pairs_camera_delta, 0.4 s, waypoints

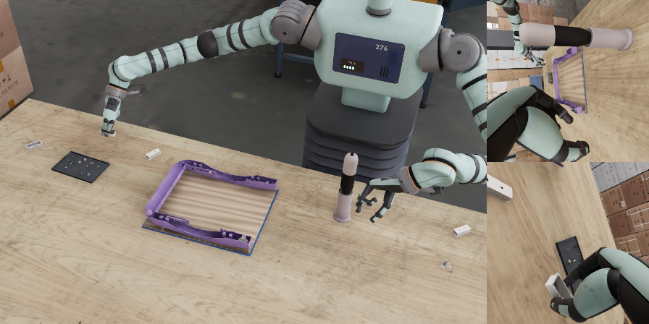R -429 -97 1792, -31 70 65, -15 64 -76, 6, tips 13 26 104, 13 53 105, 5 37 55. L 294 122 1348, -47 87 15, 68 47 -56, 17, tips 13 -18 105, 13 -61 105, 5 -36 62. Base. Camera 1132, 1 -77 -64

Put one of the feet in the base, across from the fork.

R: position x=+77 y=+50 z=-130 rotation rx=-0.3 ry=+3.0 rz=+2.2 grip=-6 thumb thumb_x=+0 thumb_y=+5 thumb_z=-1 index index_x=+0 index_y=-5 index_z=-2 middle middle_x=+0 middle_y=+0 middle_z=+0 | L: position x=+0 y=+0 z=+0 rotation rx=+0.0 ry=-0.1 rz=+0.0 grip=+1 thumb thumb_x=+0 thumb_y=+0 thumb_z=+0 index index_x=+0 index_y=+0 index_z=+0 middle middle_x=+0 middle_y=+0 middle_z=+0 | base forward=+0 left=+0 turn_left=+0.0
